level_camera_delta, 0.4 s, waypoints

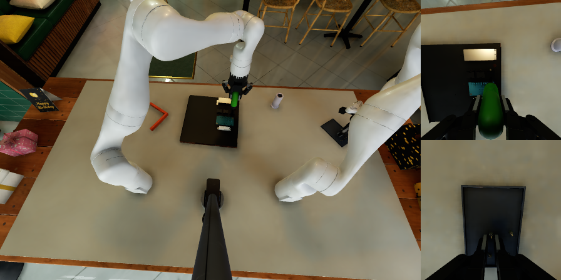R 691 777 432, 0 100 0, 85 0 53, 11. L 118 624 548, 1 100 1, 99 -1 -14, 32. Camera 805, 0 89 45, 100 0 0

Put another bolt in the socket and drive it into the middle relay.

R502502499500496500500 L499506499500500501490
